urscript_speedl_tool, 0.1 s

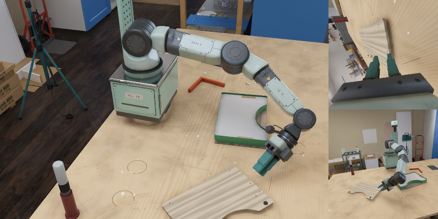R 284 922 909, -68 61 -40, 54 79 29, 24. Camera 1749, -3 58 81, 100 5 0

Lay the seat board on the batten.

speedl(in_tool([0.005, 0.033, 0.020, 0.03, 0.00, -0.01]), a=5)
rq_move(189)
